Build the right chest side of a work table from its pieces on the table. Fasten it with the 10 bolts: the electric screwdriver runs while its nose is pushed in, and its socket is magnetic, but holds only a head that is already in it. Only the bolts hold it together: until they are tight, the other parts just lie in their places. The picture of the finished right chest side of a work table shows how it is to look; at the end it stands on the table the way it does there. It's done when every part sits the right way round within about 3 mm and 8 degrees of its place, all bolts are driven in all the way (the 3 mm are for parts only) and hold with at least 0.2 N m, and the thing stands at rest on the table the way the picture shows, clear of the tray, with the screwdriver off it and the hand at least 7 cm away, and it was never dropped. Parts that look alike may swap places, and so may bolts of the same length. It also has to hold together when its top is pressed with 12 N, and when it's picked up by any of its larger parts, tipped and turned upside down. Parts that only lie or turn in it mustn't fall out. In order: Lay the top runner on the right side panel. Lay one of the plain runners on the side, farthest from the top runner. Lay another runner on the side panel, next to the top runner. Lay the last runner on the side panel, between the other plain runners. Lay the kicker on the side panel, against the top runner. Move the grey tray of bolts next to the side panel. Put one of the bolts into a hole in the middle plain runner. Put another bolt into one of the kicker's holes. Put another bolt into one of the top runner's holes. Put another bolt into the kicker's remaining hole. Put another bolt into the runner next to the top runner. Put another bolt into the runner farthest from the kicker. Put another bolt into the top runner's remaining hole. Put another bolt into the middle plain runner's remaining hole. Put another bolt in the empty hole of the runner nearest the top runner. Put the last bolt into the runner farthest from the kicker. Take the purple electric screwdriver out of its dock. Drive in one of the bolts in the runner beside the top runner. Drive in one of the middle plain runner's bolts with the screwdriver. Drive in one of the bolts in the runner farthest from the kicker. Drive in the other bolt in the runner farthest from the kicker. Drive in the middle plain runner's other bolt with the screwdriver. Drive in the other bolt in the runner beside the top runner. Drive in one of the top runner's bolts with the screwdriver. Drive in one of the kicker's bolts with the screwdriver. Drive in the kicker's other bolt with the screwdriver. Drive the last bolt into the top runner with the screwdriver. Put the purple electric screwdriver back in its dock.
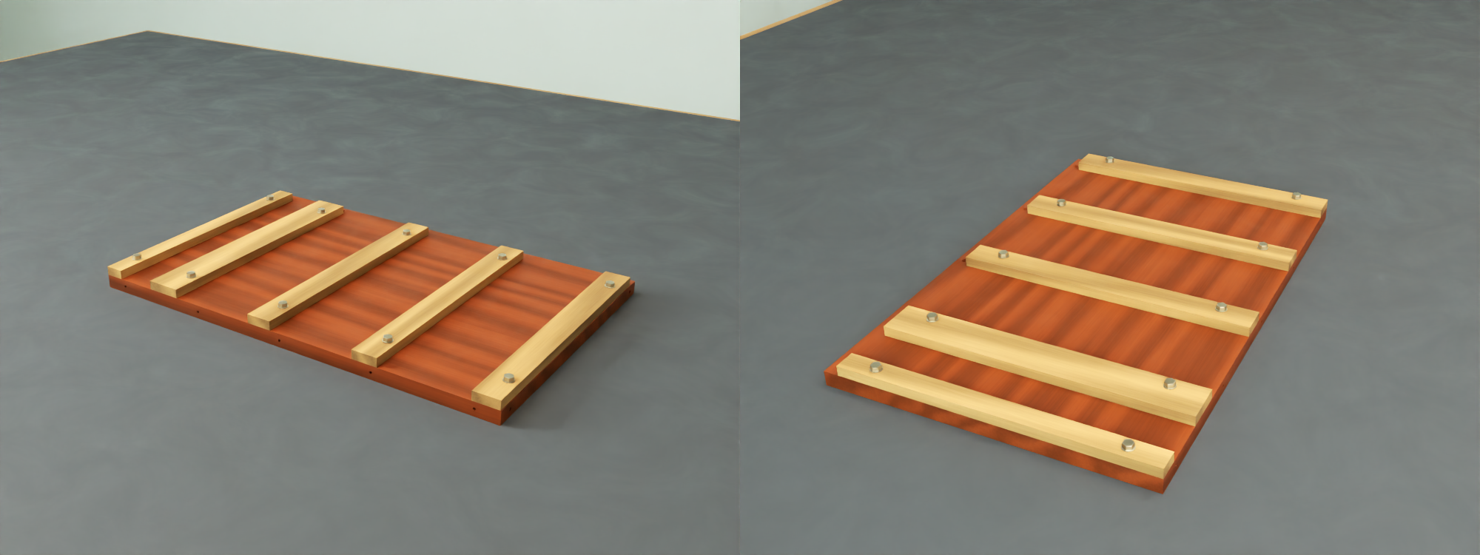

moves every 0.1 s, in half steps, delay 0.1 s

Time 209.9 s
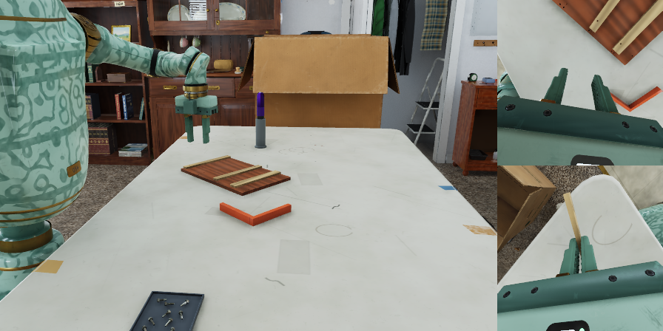C518 R409597333497600503425496566005e345534361 L468580552503600497591496459040e427531614

R504486600529538523500 L507484458494524491500
R505484602531538522500 L507482454494526490500
R503484604532538520500 L507482454494528490500
R505484608534540519500e509498496 L505482453492528490500
R508482609535540516500 L504482451489528489500
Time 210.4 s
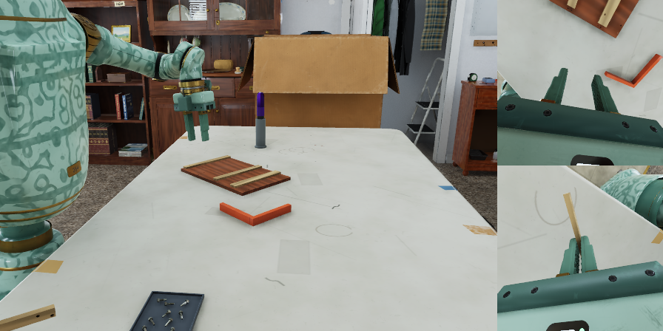C518 R410594360483594530454465582005e351525356 L469576540510599491579487440040e432534609

R509482607536540514500 L506480450489528489500
R512482605536540509500 L506480450490526491500
R514484604535538507500 L506482450490526491500
R519484600535536505500 L506482450490528491500
R523484599531534502500 L508480449489528494500
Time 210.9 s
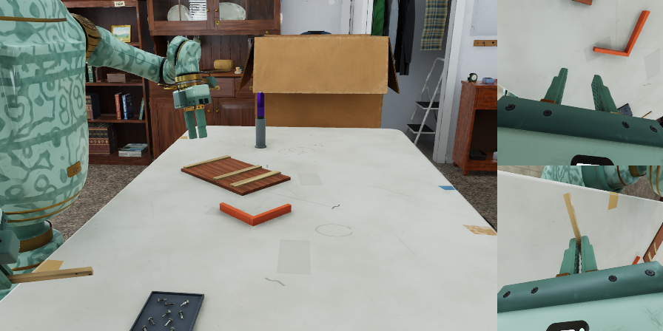C518 R413590389490577563489437577005e350527357 L470571526514597478559474424040e438537604

R529484598528530499500 L508478449489528494500
R533484597523526497500 L504478451488528492500
R536484593518520497500e509528507 L505480453487528494500e512522471
R541484591512514497500 L505482453487526494500
R545484590508508499500e549518493 L505484453487526494500
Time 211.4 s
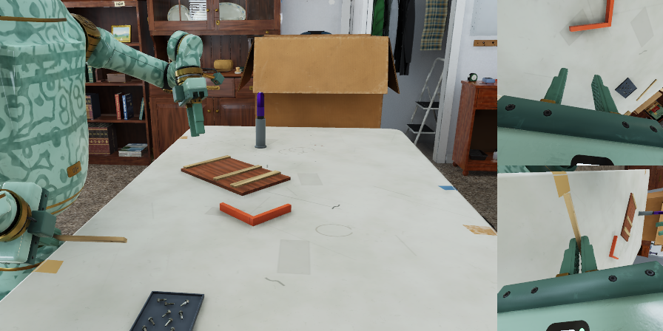C518 R421586415507561579507421561005e350533359 L471565513512593465535463414040e443542596

R547488584 L502484452488528496500
R549490584501504497500 L501482450486528497500
R550490581 L504480451486528497500
R551488583501502497500e565580532 L502480452487526499500
R549486584 L501482450487526499500
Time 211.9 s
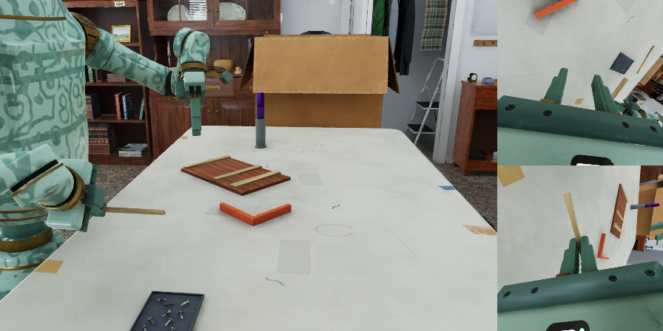C518 R434583438510559580509419558005e366542359 L472560500504587452511451413040e447546587

R549488584 L502488452488524498500
R552490585 L500494452488522498500
R552490585 L498506458491518499500
R551486583e578548563 L498516462494512500500
R548486580 L496522469496506500500
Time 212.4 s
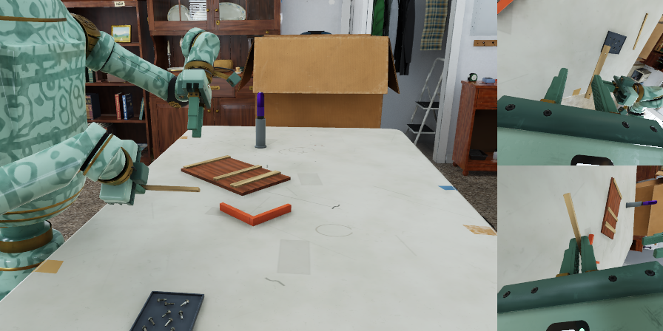C518 R448581460510558581509419558005e387560371 L472559487493582443493443418040e451549577

R542486576 L495524476e490526476
R534488564 L496522484500500500500
R529490551 L497518486
R522494532 L496512491
hold
